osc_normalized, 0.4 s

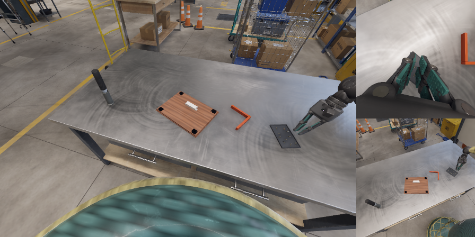R 613 -470 117, -24 32 -92, 80 59 0, 12. Camera 125 13 662, 63 12 -77, 19 -98 0

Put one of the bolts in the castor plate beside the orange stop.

[-0.034, -0.056, -0.117, 0.261, 0.300, 0.610, 0.78]
